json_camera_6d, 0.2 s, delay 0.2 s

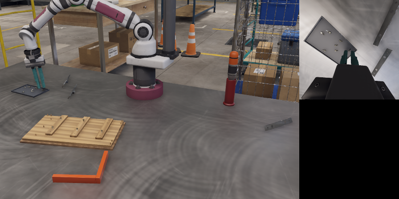R -504 -66 1437, 9 90 43, 98 -17 14, 10. Camera 1318, -1 -91 -41
{"arm": {"position": [-0.504, -0.066, 1.437], "rotation": [-0.200, -0.404, 0.893, 0.976, -0.167, 0.143], "gripper": 0.010}}

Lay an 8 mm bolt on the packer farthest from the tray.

{"arm": {"position": [-0.504, -0.065, 1.435], "rotation": [0.045, -0.413, 0.909, 0.995, -0.067, -0.080], "gripper": 0.010}}
